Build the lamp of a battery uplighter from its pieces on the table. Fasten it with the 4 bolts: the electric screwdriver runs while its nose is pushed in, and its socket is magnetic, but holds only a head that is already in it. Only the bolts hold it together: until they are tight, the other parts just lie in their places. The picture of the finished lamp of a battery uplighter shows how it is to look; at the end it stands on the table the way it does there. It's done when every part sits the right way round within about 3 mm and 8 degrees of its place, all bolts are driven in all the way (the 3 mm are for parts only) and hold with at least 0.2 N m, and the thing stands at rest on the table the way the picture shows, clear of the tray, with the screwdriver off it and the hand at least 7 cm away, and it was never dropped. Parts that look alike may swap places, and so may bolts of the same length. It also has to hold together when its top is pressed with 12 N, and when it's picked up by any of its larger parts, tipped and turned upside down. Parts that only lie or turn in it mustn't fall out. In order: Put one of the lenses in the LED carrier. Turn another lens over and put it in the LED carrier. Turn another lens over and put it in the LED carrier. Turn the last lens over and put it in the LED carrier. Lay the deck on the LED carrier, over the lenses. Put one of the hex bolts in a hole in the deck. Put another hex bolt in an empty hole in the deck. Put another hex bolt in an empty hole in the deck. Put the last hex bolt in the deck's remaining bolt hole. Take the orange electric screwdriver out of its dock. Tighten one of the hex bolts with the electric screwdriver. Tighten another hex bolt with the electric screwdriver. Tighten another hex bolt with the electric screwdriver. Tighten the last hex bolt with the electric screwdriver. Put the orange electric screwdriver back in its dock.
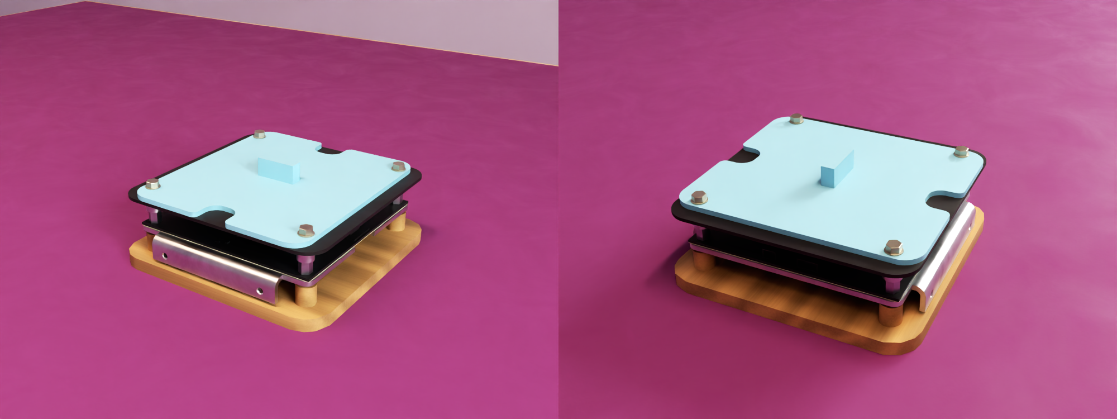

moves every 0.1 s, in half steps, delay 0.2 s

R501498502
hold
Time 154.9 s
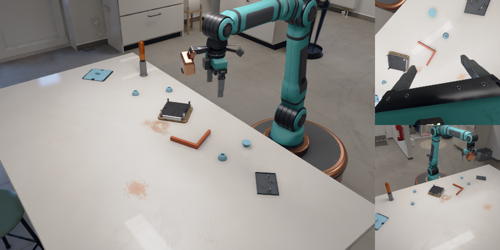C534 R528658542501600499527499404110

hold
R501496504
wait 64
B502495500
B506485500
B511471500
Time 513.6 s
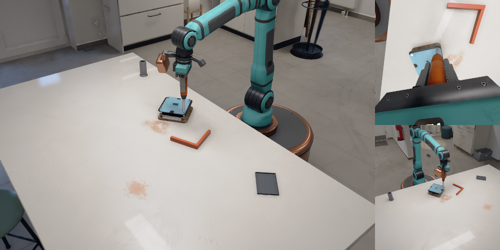C534 R499690598498600498477498403031

hold
hold
hold
R503508503
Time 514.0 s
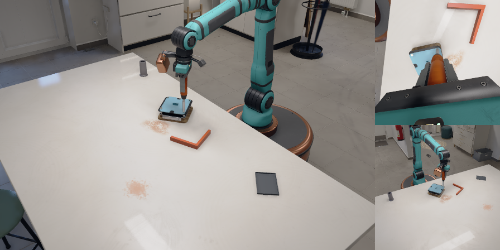C534 R499690598498600498477498403031

R503516503
R501522504
R501526504
R501528504
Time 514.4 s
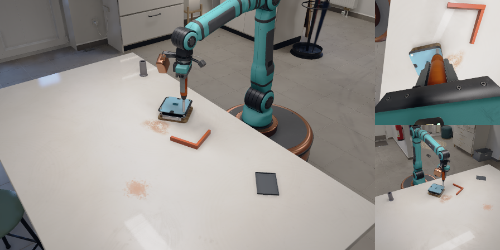C534 R499690598498600498478498403031

R501530502
hold
hold
hold
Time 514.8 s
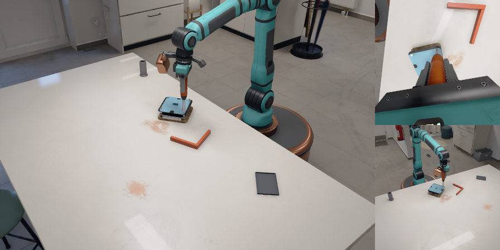C534 R499691598498600498478497403031

hold
R501530502
hold
hold
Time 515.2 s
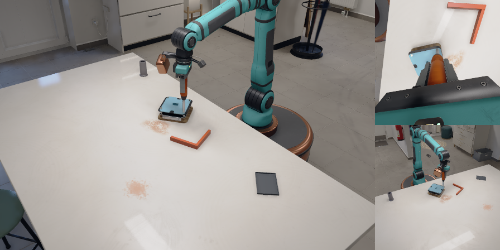C534 R499691598498600498478497403031

hold
hold
hold
hold
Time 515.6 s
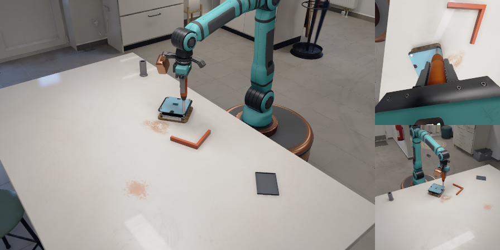C534 R499691598499600498478498403031

R503528503
hold
hold
hold
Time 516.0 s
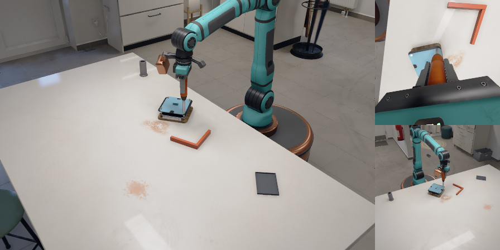C534 R499691598498600498478498402031

hold
R501518502
R501500502
R501494502
